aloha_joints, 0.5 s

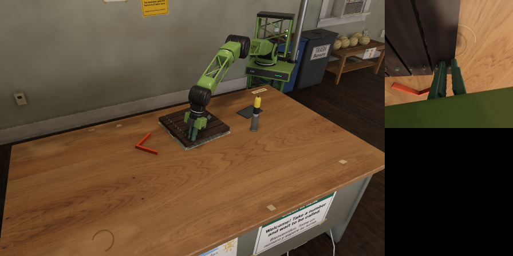R joints 4 69 42 -4 55 14, 1225 -91 43, 25 -7 -97, 28 96 0, 12. Torso joints 569. Base. Camera 2226 418 876, -74 -37 -56, -44 90 -1
[0.067, 1.201, 0.730, -0.069, 0.955, 0.249, 0.12, 0.569, 0.000, 0.000, 0.000]

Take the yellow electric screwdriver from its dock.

[0.067, 1.176, 0.740, -0.057, 0.973, 0.226, 0.13, 0.570, 0.000, 0.000, 0.000]
